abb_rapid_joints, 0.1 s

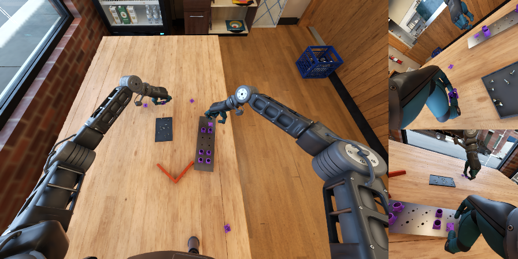R joints 75 27 -92 68 112 -58 -38, 571 -60 59, -26 -1 -96, 30 95 -9, 20, tips 16 23 106, 17 71 107, 6 43 74, -10 40 66. L joints 49 35 -44 67 77 -63 -54, 662 243 49, 11 6 -99, -44 90 0, 9, tips 17 -30 107, 18 -62 107, 6 -45 63, -10 -43 56. Torso joints 304. Base. Head 7 65. Camera 220 8 686, 42 5 -91, 12 -99 0
T_ROB_R: MoveAbsJ [74.8,27.2,-91.7,68.1,112.1,-57.8,-37.6], vmax, fine, tool0;
T_ROB_R: g_MoveTo 19.6;
T_ROB_R: Set_thumb [16.4,22.5,106.2];
T_ROB_R: Set_index [17.0,71.1,107.5];
T_ROB_R: Set_middle [6.5,43.2,73.9];
T_ROB_R: Set_ring [-10.1,40.2,65.9];
T_ROB_L: MoveAbsJ [48.8,34.7,-44.4,66.7,76.8,-62.8,-53.9], vmax, fine, tool0;
T_ROB_L: g_MoveTo 8.6;
T_ROB_L: Set_thumb [17.3,-29.7,107.0];
T_ROB_L: Set_index [18.0,-61.8,107.0];
T_ROB_L: Set_middle [6.4,-44.7,62.7];
T_ROB_L: Set_ring [-10.0,-43.1,55.6];
Set_torso [303.9];
Set_base [0.0,0.0,0.0];
Set_head [7.0,65.0];

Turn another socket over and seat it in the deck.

T_ROB_R: MoveAbsJ [76.9,32.9,-94.1,78.1,106.5,-51.0,-23.5], vmax, fine, tool0;
T_ROB_R: g_MoveTo 19.5;
T_ROB_R: Set_thumb [16.3,22.4,106.2];
T_ROB_R: Set_index [16.8,70.5,107.4];
T_ROB_R: Set_middle [6.5,43.2,74.0];
T_ROB_R: Set_ring [-10.1,40.2,66.0];
T_ROB_L: MoveAbsJ [46.3,37.4,-44.9,77.3,73.1,-62.4,-41.9], vmax, fine, tool0;
T_ROB_L: g_MoveTo 0.0;
T_ROB_L: Set_thumb [17.6,-31.5,104.9];
T_ROB_L: Set_index [18.8,-56.6,104.7];
T_ROB_L: Set_middle [6.5,-44.4,63.3];
T_ROB_L: Set_ring [-10.0,-43.2,55.5];
Set_base [0.0,-0.1,0.0];
